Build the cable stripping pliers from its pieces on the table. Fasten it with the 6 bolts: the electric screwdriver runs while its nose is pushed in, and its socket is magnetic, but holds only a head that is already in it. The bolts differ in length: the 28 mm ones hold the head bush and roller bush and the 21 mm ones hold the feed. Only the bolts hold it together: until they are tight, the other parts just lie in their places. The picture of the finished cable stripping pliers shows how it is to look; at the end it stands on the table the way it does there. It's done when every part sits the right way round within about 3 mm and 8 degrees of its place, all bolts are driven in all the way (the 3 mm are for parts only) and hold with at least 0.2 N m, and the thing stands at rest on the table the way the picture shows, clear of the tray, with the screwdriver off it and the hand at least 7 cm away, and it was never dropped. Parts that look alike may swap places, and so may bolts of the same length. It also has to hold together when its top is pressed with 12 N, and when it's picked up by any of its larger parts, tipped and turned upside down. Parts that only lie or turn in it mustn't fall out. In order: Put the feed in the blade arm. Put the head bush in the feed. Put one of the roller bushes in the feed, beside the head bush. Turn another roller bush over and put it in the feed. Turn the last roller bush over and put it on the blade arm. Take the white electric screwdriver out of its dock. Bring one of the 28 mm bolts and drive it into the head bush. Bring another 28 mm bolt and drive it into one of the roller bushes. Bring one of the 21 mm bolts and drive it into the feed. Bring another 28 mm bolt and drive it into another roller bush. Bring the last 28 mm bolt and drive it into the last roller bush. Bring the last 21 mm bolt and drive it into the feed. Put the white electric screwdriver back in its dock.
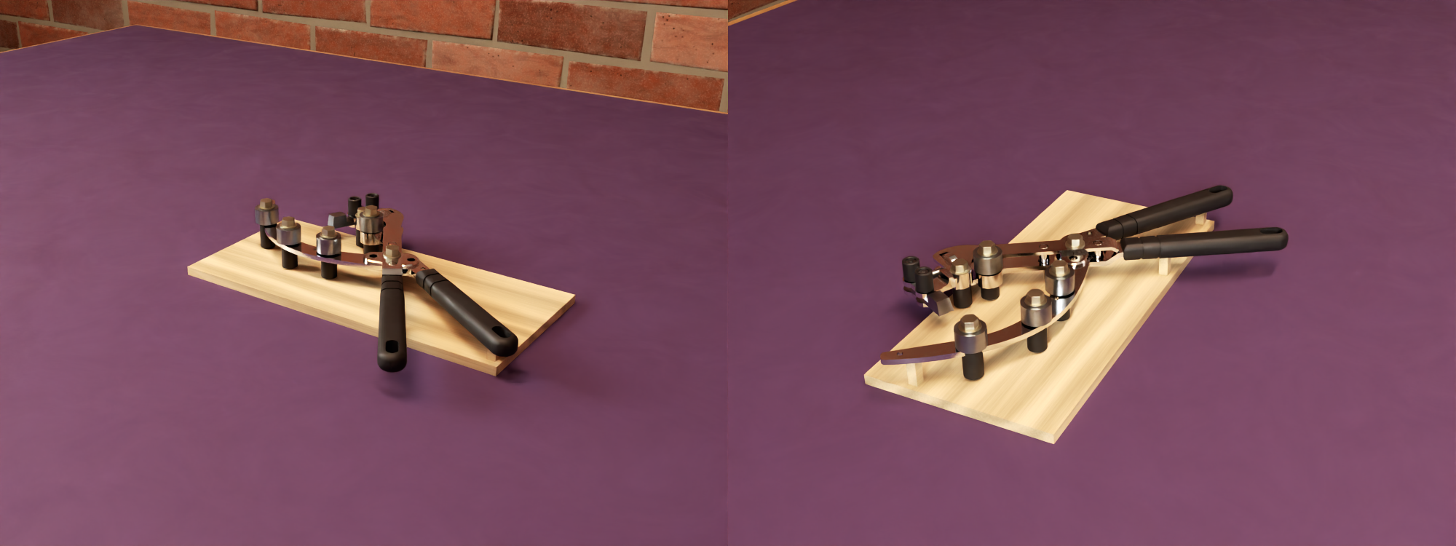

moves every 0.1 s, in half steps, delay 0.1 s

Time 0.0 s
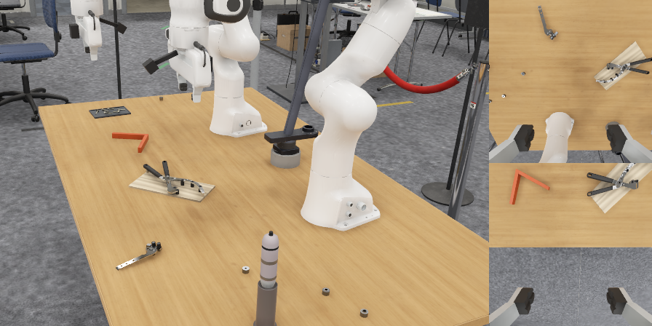C524 R389601652500600500541500409080e473531737 L470602566500600501459499591080e583531598

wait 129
L499504497500500500460
L494518490500500500460
L487538477500500500460
L479560466500500500468
L475576457
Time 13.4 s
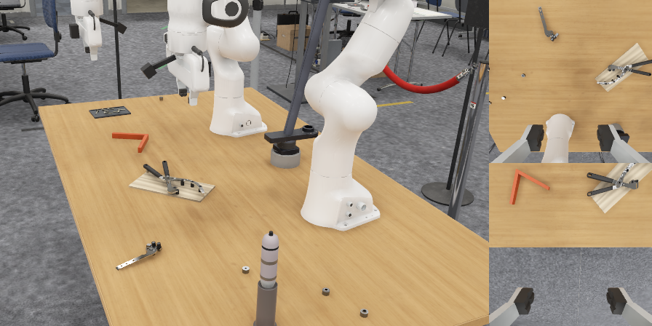C524 R389601652500600500541500409080e473531737 L468606563500600500459499591051e581530597

L469586452
L466592448
L467594446
L467594446
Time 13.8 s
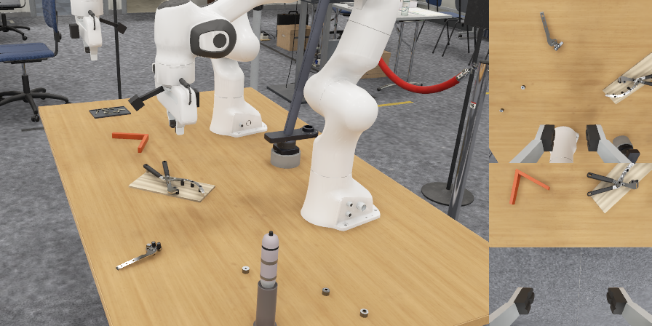C524 R389601652500600500541500409080e473531737 L462623554500600501459499591034e566528591

L467592446
L467592446
L466592445
L466592445
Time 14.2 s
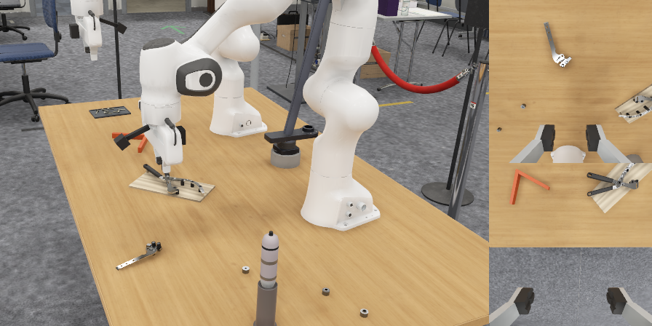C524 R389601652500600500541500409080e473531737 L455642543500600501459499591034e547529582

L466594445
L468590449
L474586459
L480574469
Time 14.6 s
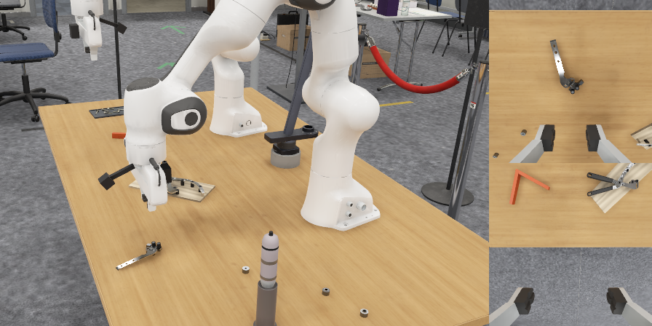C524 R389601652500600500541500409080e473531737 L448662532501600501459500591034e529537572

L491556484
L496536495
L497516501
hold
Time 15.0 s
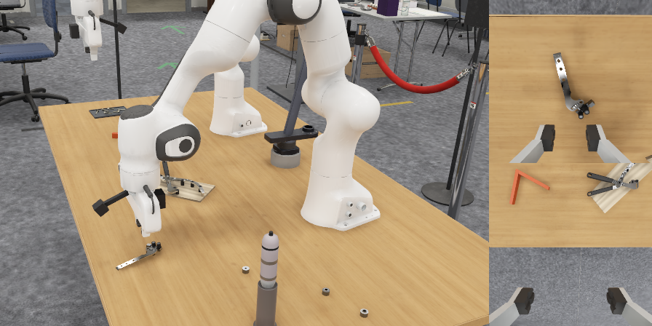C524 R389601652500600500541500409080e473531737 L445674528500600500459500591034e520543567

hold
L500500500
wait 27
L500500500500500500490
L497508496502494496500
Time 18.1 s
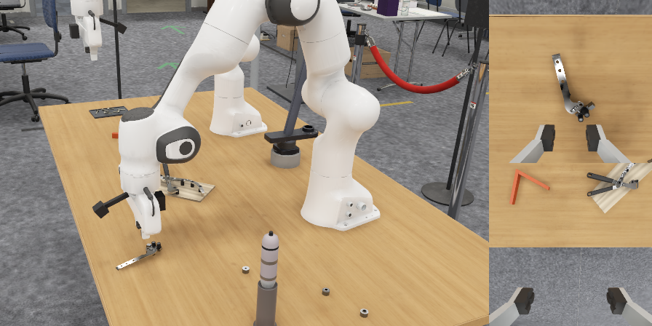C524 R389601652500600500541500409080e473531737 L445675528500600500459500591034e519544567

L495522493503482490500
L492536489503474486500
L492542489504470484500
L497540489504476488500
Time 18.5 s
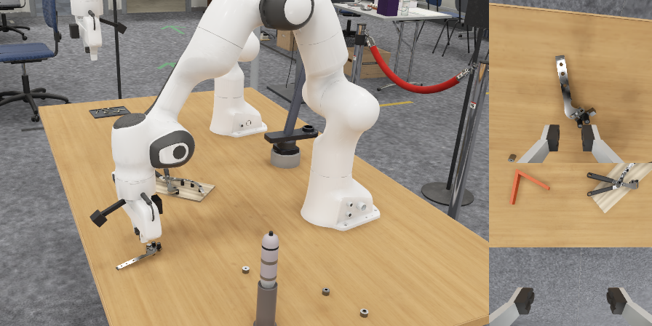C524 R389601652500600500541500409080e473531737 L444679527505600502449501586024e515547566

L500536496501488494500
L501524498
hold
L498500499500500500500
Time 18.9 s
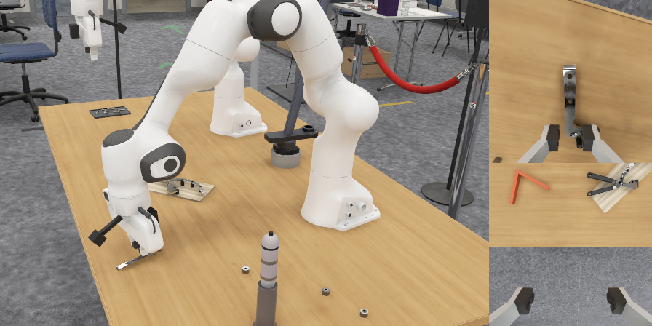C524 R389601652500600500541500409080e473531737 L444686526511599504440503580024e510552564

hold
hold
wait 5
L502502501
L503512499502500501500
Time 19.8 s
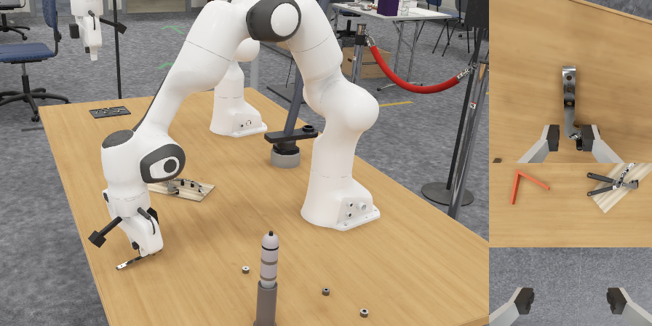C524 R389601652500600500541500409080e473531737 L444686525511599504440503580024e510552564

L503522499503498499500
L503524499503498499500
L502520501
L502514501
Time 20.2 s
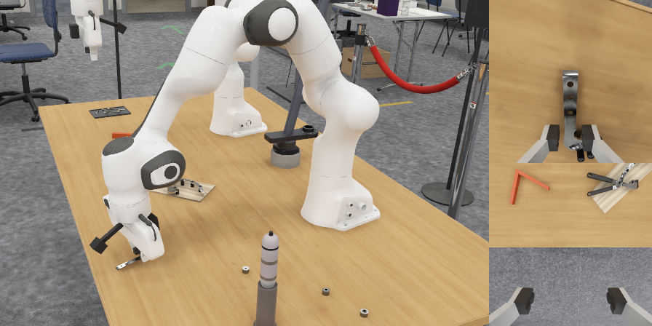C524 R389601652500600500541500409080e473531737 L444690525511599506439502579024e508554563

L503512504
hold
L502502501500500500476
hold
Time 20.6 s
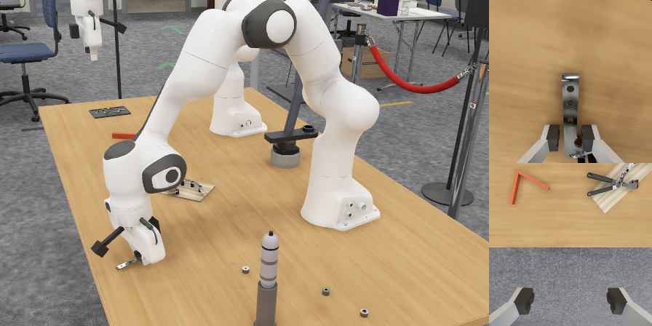C524 R389601652500600500541500409080e473531737 L445692526511599506439502579024e507556562

hold
hold
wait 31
R499500502500500500460 L500498500
R499506515500502500460 L498484499
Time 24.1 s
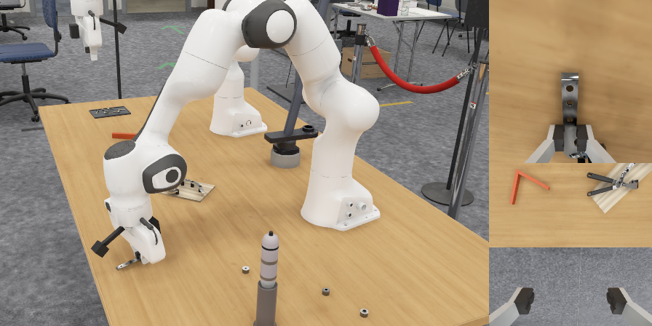C524 R389601652500600500541500409080e473531737 L445692526511599506439502579013e507556562

R496512534500506500460 L498466499
R489522560500510500469 L499448506499504502500
R485532580500512500500 L502442517502510501500
R482538597500516500500 L502442539503526504500
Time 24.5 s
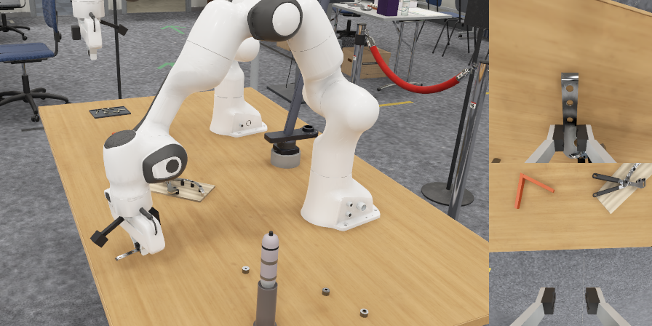C524 R388605661500600500536500407030e475530739 L445685526510599505441502580013e510552564

R484540602500516500500 L502448564504542505500
R484542607500516500500 L503456588504554505500
R488542607500516500500 L505460598503560506500
R493542607500518500500 L505464602503564506500
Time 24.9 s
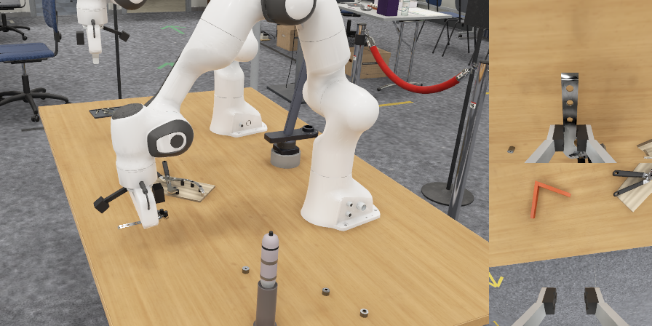C524 R385613682501600500525500403030e480528747 L446674541509600505469498595013e519543570

R495542608500518500500 L504466604503566506500
R495544608502518501500 L503472606503566506500
R495544608502518501500 L504478608503566506500
R497544607502516501500 L504484608502568505500
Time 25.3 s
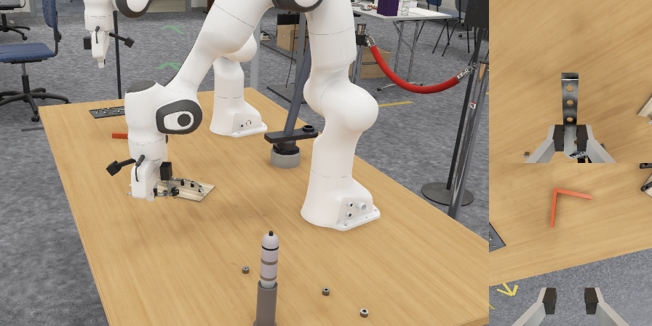C524 R384622705500600500512500401030e485528753 L447668563505600503518496598013e527537577

R499544608500516500500 L504486608502568505500
R500542606500518500500 L504492608502568505500
R503542606500518500500 L503496610502570505500
R507542606502518501500 L504500611499570506500
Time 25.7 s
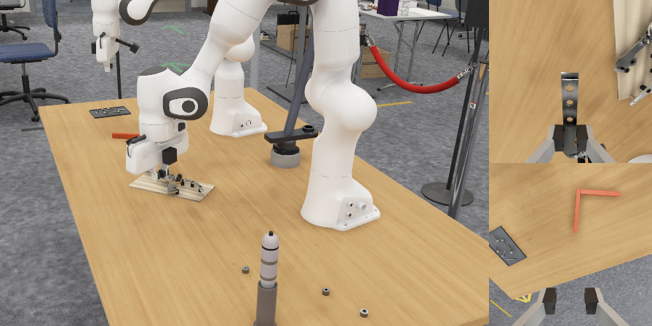C524 R385632727501600499500499400030e487528756 L448665585502600502563497577013e531534584

R511544608502518501500 L505502609499568506500
R511544608502518501500 L506510600500562504500
R511544608500518500500 L502514590498556504500
R511544608500518500500 L503528567499542502500
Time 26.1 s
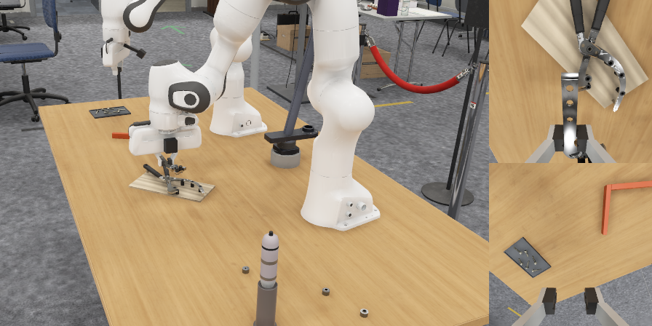C524 R387641750500600500487500401030e488528759 L449667607499600500592501539012e531534588

R513542609503516499500 L502540544499528502500
R518544607503516499500 L501544519
R519542605502518501500 L501538507502504501500
R523544605502518501500 L500524500
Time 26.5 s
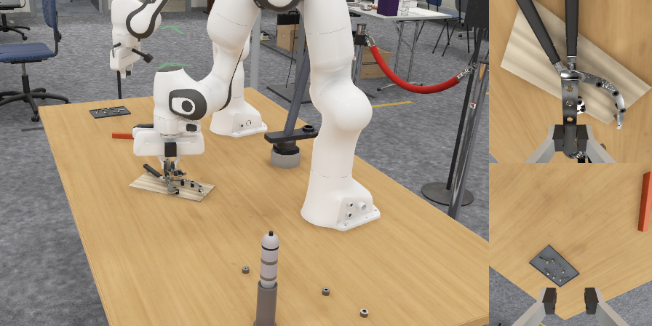C524 R391650772501600500475500403030e484528760 L450674616498600499598502522012e524538589

R523544605502518501500
R525544606500518500500
R525544606500518500500
R528544605502518501500
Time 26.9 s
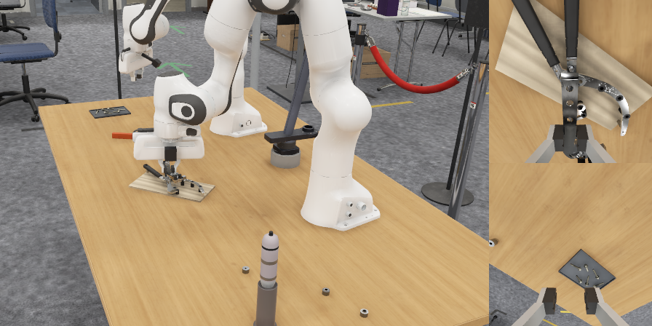C524 R396659794500600499463499407030e477529762 L450676615497600500598503521013e521539589

R530544602503518499500
R531542603503518499500
R533542604502518501500
R534540602502516501500
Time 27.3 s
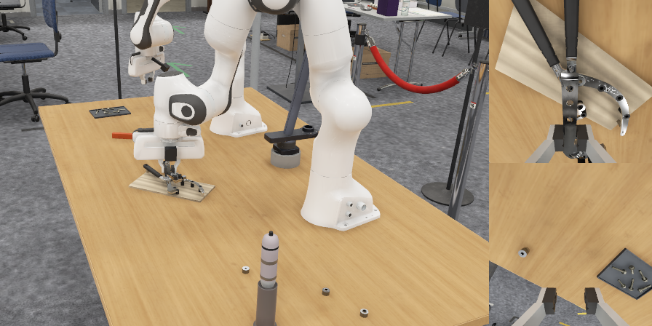C524 R404667816501600500451500413030e465532764 L450676615497600500598502521013e521539589

R535542596503516499500
R528542579501514498500
R522544557500510500500
R510540532
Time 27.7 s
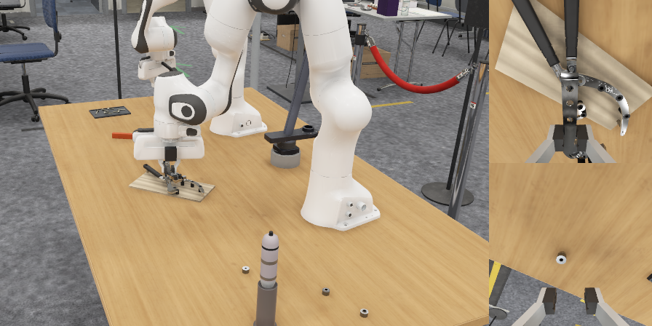C524 R411676834501600499442500418030e452538770 L450676615497600500598502521013e521539589

R505538512502502501500
R500526500
hold
R497500501
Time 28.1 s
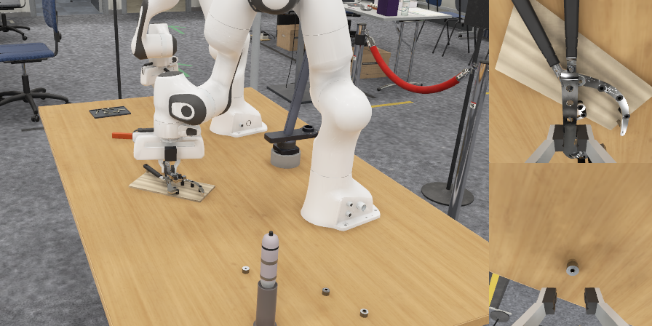C524 R412683837500600500441500419030e446543775 L450676615498600500598502521013e521539589

hold
hold
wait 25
L500500500
L500508500498500499500
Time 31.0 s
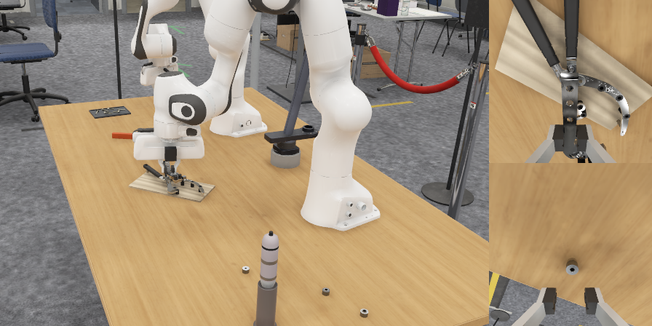C524 R412683837500600500441500419030e446543775 L450676615498600500598502521013e521539589

L500520500
L502530501496500498500
L500534500
L501530503498500499500
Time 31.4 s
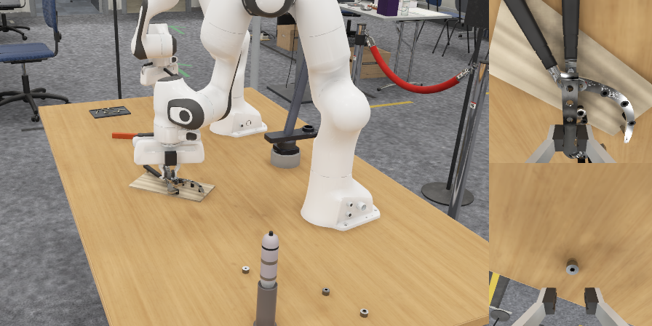C524 R412683837500600500441500419030e446543775 L450681615499600498598502521012e518541589

L502524501
L500514500
hold
L500500500
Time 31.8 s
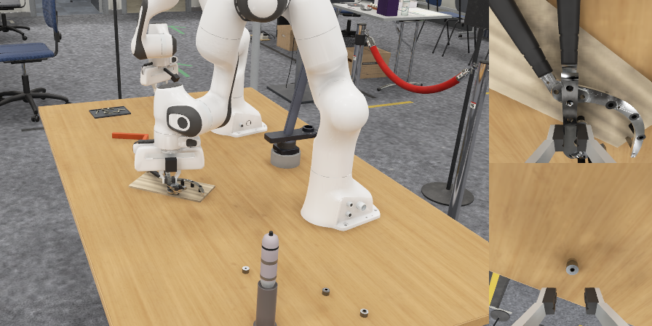C524 R412683837500600500441500419030e446543775 L450685615499600498598502521013e514544590

hold
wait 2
L500500500498500499500
hold
hold
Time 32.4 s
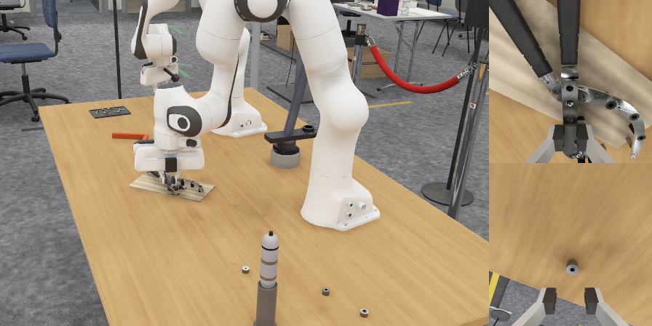C524 R412683837500600500441500419030e446543775 L450685616499600497598502522013e514544590

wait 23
L500502500
hold
L500504500
L499504502
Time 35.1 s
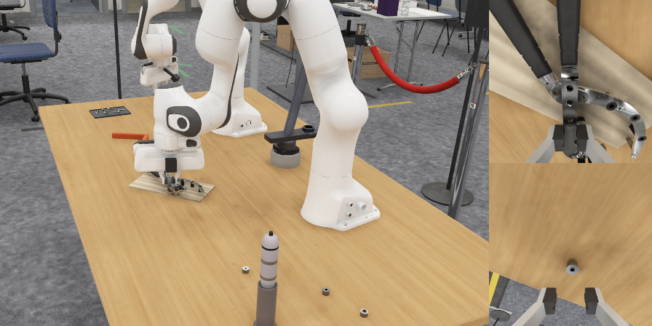C524 R412683837500600500441500419030e446543775 L450686616499600497598501521013e513544590

L500506500
L500506500
hold
L500504500
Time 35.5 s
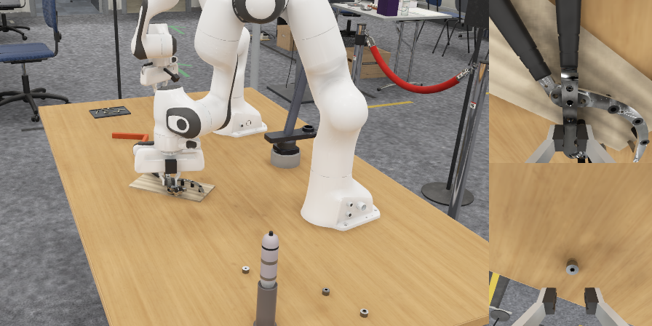C524 R412683837500600500441500419030e446543775 L450687616499600497598501521013e512545590

hold
L500504500
L500504500
hold
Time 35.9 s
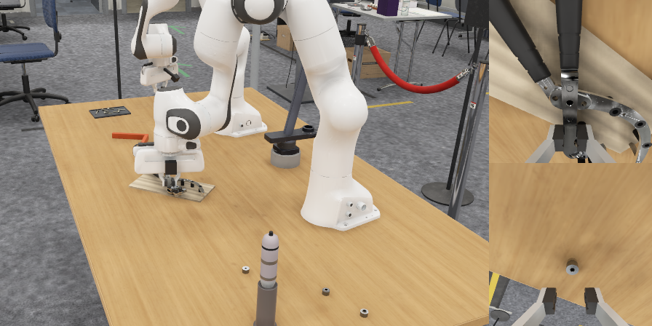C524 R412683837500600500441500419030e446543775 L450688616499600497598502521013e512545590

hold
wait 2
Le498502492
hold
hold
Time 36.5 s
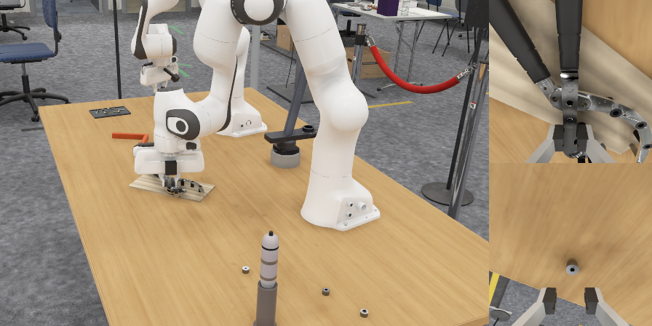C524 R412683837500600500441500419030e446543775 L450688616499600497598502521013e512546590

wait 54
R502506496500500500503
R507518490
R511526488
R509526491500500500495
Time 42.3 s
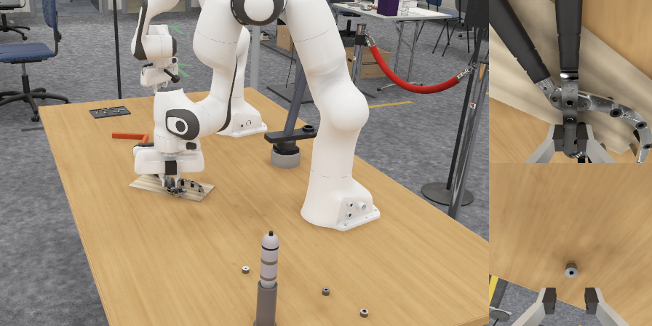C524 R413684836500600500441500419033e445544775 L450688616499600497598501521013e512546589

R505524496
R503520499
R500514500
hold
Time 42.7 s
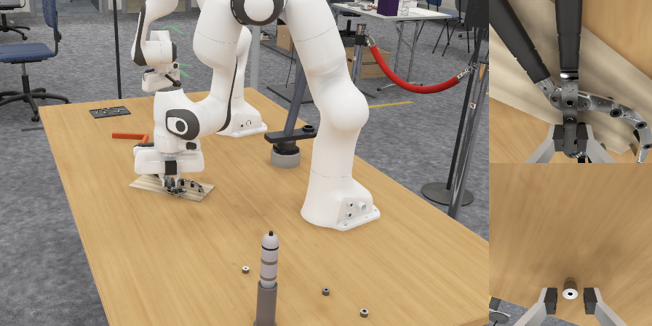C524 R414689834501600500441500419028e443546777 L450688616499600497598501521013e512546589

R500502500500500500472
hold
hold
hold
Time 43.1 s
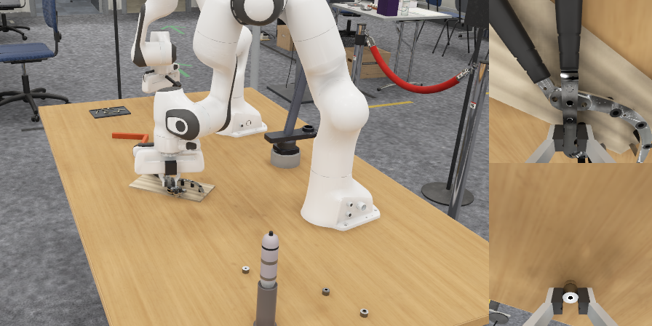C524 R414690835500600500441500419015e442547778 L450688616499600497598501521013e512546589

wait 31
L500502500500500500514
L500502500500500500508
hold
hold
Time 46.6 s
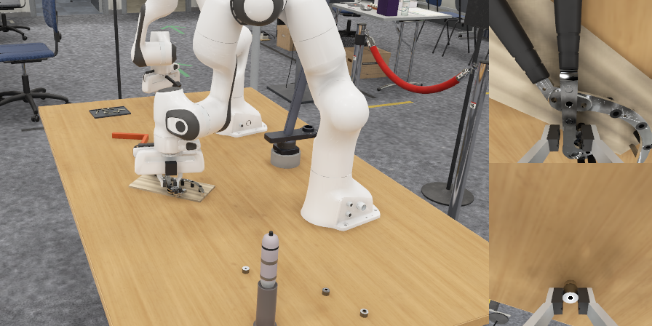C524 R414690835500600500441500419015e442547778 L450688616499600497598501521021e511546589

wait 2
L500498500
R500486500 L500486500
R498466499 L501466498
R497448489500496500500 L504454488502496501500
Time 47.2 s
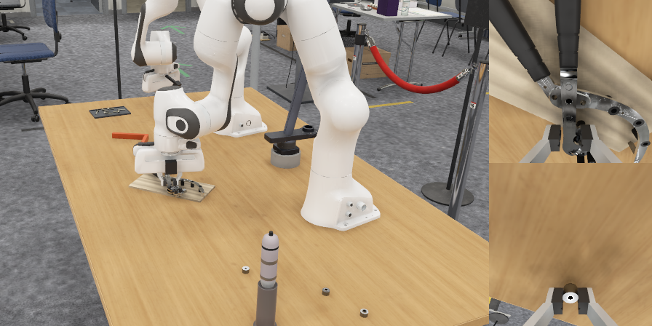C524 R414688835500600500441500419015e443546777 L450686616499600497598501521021e512545589

R501444473500492500500 L510452476500490500509
R500450448500484500500 L524468454500482500500
R498460422501474498500 L536484433500472500500
R496464401501468498500 L549498413502464501500
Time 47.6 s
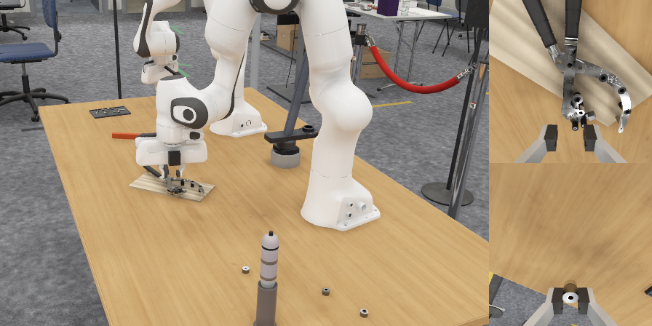C524 R413677827500600500448500414015e452539771 L453678609499600497595502531029e521539588

R495464393498466499500 L554498406502460501500
R495464391498466499500 L559500402500458500500
R493466390498464499500 L558502399500458500500
R491470389497464501500 L558502399501458498500
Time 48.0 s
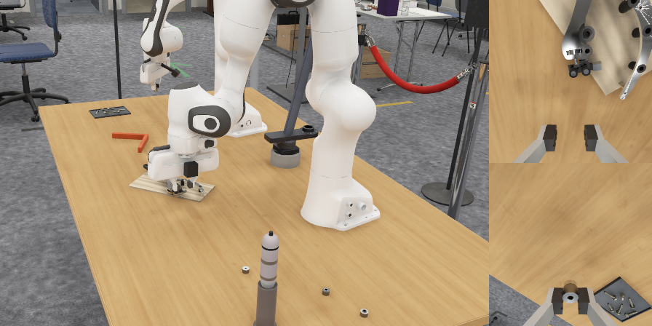C524 R412670805501600501471501404015e468531764 L464678589499600498582502557030e529535584

R489474388497464501500 L557498401501460498500
R487476389498462499500 L557496401500460500500
R487476389498462499500 L558496399500458500500
R487476389498464499500 L558498399501458498500
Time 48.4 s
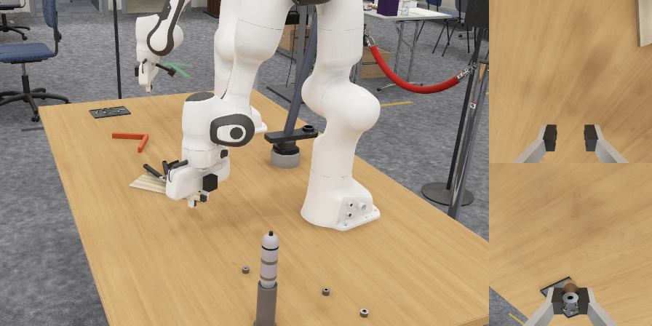C524 R409665781500600501498501400015e481529763 L476678568499600499562502579030e536533580

R487478389498464499500 L556498398500458500500
R488480387498462499500 L558500399500458500500
R489482388497462501500 L556498398501458498500
R501482387499462502500 L556498398501458498500
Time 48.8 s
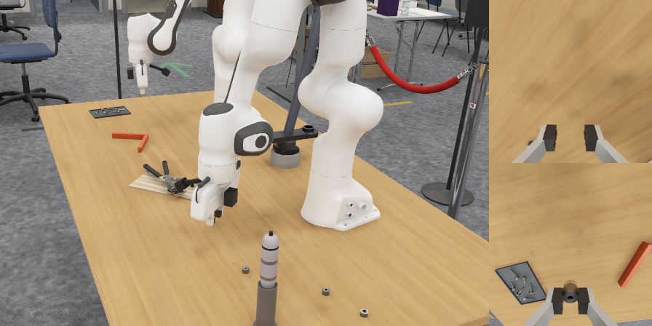C524 R406661758500600501524501403015e487528761 L488677547499600500535500594030e540532576

R513486387498462499500 L554496398498458499500
R525490389498462499500 L552498403498460499500
R537494393498464499500 L549500408499464497500
R543496394498464499500 L541508427501470498500
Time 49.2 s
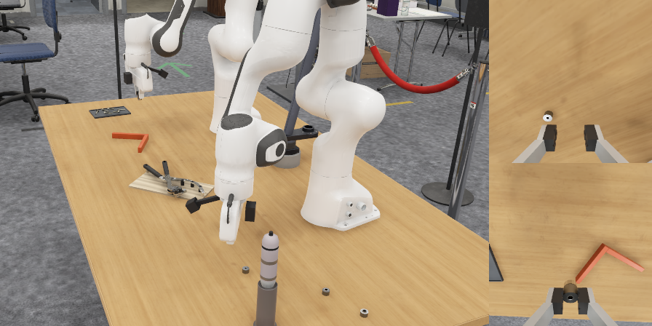C524 R409658735500600501549501413015e489528759 L499677526499600500506500600030e543532571

R543496394498462499500 L530516448500478500500
R543498394498462499500 L516526470498488499500
R544498392498464499500 L507532488
R542498391498464499500 L499526497
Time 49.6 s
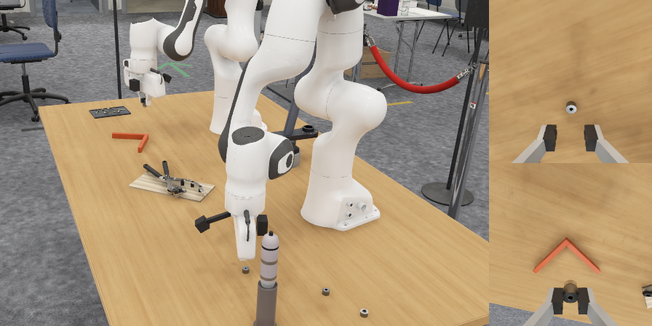C524 R418658713500600501571501429015e490528758 L504681516500600500492499600030e541534564

R542498391498462499500 L500512500
R540502390498462499500
R539506389498462499500
R536512390498462499500
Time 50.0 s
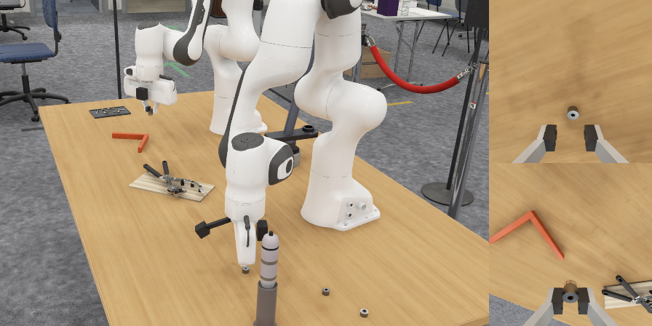C524 R426658690500600501587501451015e487528752 L504683516500600500492500600030e539536561

R536514390498462499500
R536516390498462499500
R537516388498462499500
R537516388498462499500
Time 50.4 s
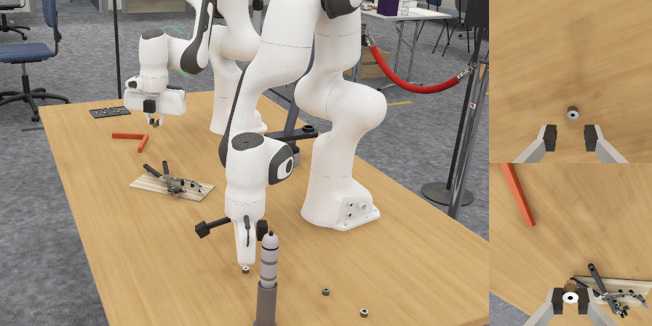C524 R433660668500600501597501476015e480529740 L504683516500600500492500600030e539536561

R537516388498462499500
R538520391498462499500
R541524393498464499500
R546526393498464499500
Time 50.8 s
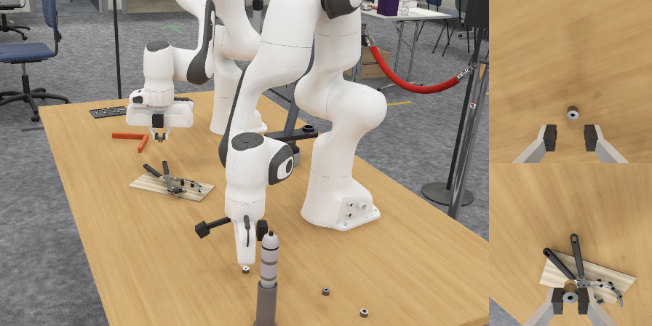C524 R440664645500600501600500504015e475534726 L504683516500600500492500600030e539536561

R548528392498464499500
R546530396498464499500
R545530402498466499500
R535534421496474498500
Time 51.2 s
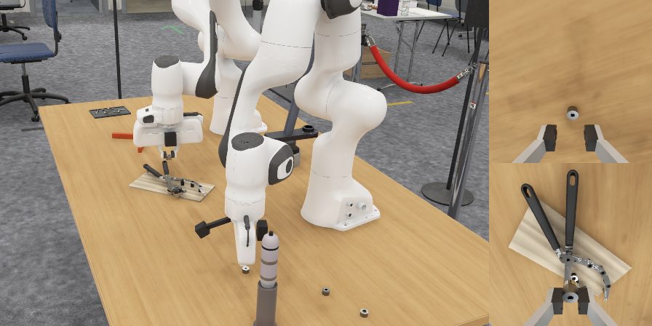C524 R449670624500600502596500530015e470542711 L504683516500600500492500600030e539536561

R525540445496482498500
R513544471
R507542488498496499500
R500530496
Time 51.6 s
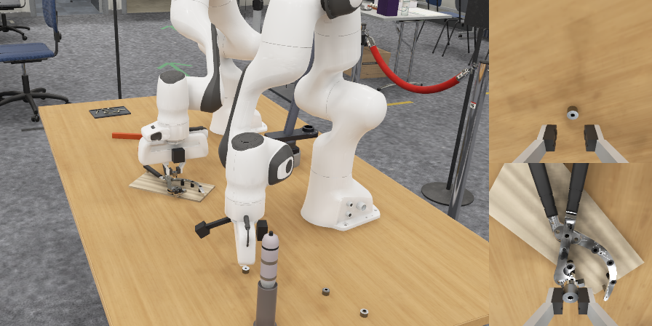C524 R454678614500600501591500540015e468550701 L504683516500600500492500600030e539536561

hold
hold
hold
hold
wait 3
